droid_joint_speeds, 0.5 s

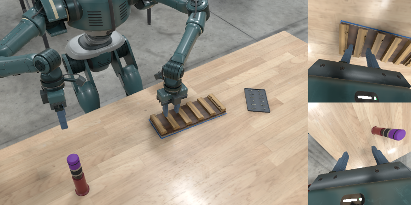R joints 64 64 -48 107 -106 103 -41, 467 -354 212, 21 -6 -98, 95 -23 21, 70. L joints 93 14 -112 74 -82 70 -129, 522 50 68, 1 -1 -100, 12 99 -1, 39. Torso joints 352. Base. Camera 1199 -473 949, -60 39 -70, 54 84 1

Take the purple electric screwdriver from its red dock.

[0.22, -0.18, -0.17, -0.37, -0.20, -0.16, -1.81, 0.36, 0.00, 0.00, 0.00, 0.00, 0.00, 0.00, 0.00, 0.64, 0.000, 0.000, 0.000, 0.000]
